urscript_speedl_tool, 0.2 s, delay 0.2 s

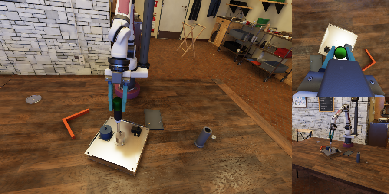R -66 346 356, 1 94 -35, -100 0 -1, 34. Camera 1329, 7 62 78, 99 -11 0

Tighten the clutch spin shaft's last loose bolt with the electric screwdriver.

speedl(in_tool([0.012, 0.000, -0.034, 0.00, 0.00, 0.00]), a=5)
rq_move(253)
